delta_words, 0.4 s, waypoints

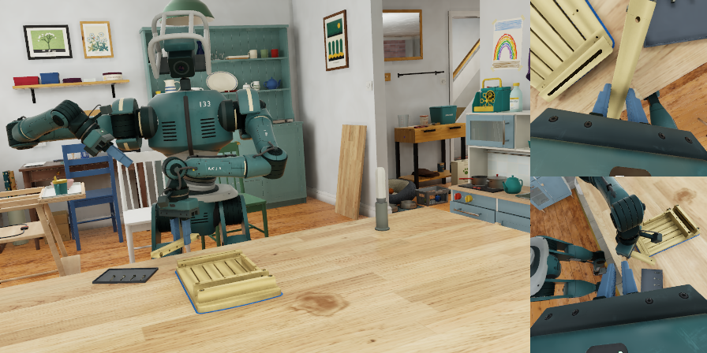R -403 146 1326, 70 71 9, 12 0 -99, 12. L -268 380 1306, 0 100 0, -87 0 49, 27. Base. Camera 447, -1 16 99, 100 8 0

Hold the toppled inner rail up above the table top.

R right 2 near 2 L up 2 tipaway 0 close 26 B500500500
